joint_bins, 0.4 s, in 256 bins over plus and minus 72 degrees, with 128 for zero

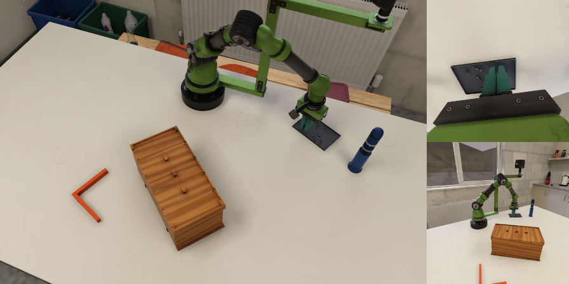R joints -51 40 43 108 -47 53 -60, 29 412 31, -5 2 -100, -40 -92 0, 6. Camera 871 370 1014, -54 -20 -82, -36 93 1

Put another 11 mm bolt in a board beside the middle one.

129 117 121 128 121 149 118 0
